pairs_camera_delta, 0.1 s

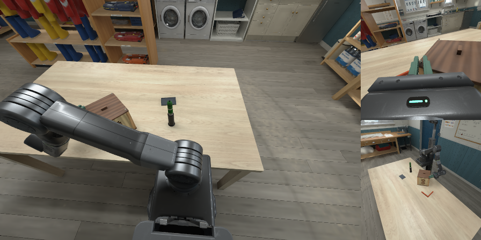R -541 -66 724, 29 -68 67, 95 27 -13, 11. Base. Camera 742, 0 -59 -80

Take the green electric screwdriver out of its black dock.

position x=+0 y=+0 z=+0 | base forward=+0 left=+0 turn_left=+0.0
